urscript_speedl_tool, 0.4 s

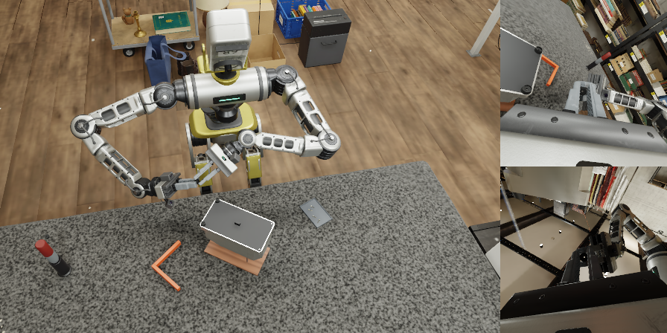R -159 1063 738, 93 -34 -12, 27 45 85, 15. L -141 1044 741, -74 38 -56, -67 -54 51, 14. Base. Camera 1316, 2 79 61, 100 -3 0

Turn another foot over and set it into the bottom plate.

speedl(in_tool([0.001, 0.000, -0.004, 0.00, 0.00, 0.01]), a=5) # right
rq_move(195) # right
speedl(in_tool([0.002, -0.002, -0.004, 0.00, 0.00, 0.00]), a=5) # left
rq_move(231) # left
set_base([0.000, 0.000, 0.000])
